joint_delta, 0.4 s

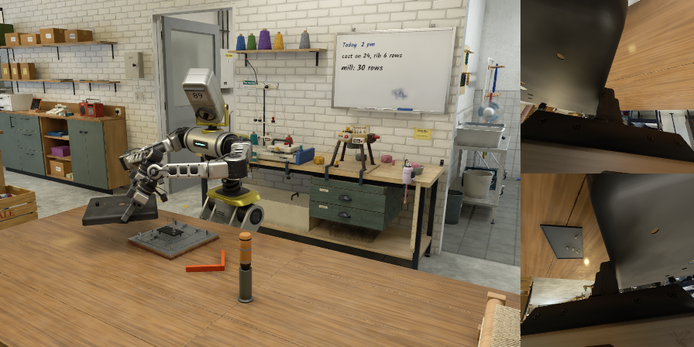R joints 69 19 -75 114 38 -117 104, 449 -74 143, 53 -25 -81, 45 89 2, 0. L joints 86 49 -90 95 75 -53 23, 582 181 144, 51 -29 -81, 47 88 -2, 0. Torso joints 350. Base. Camera 1211 1582 666, -66 -71 -24, -73 68 0

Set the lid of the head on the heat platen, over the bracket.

R504506494510494516511500 L497482505497522506483501 T502 B496500482
